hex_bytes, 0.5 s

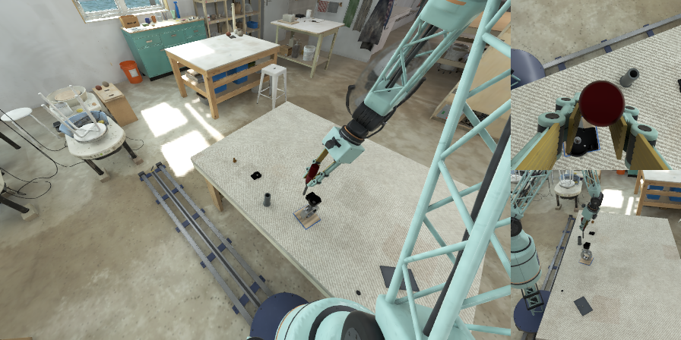R 250 643 488, -39 92 -9, -24 -1 97, 34. Base. Head 12 50. Camera 1014, 0 77 64, 100 0 0

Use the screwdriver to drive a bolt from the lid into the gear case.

5A36237E77FA8077E1E30800800800800800
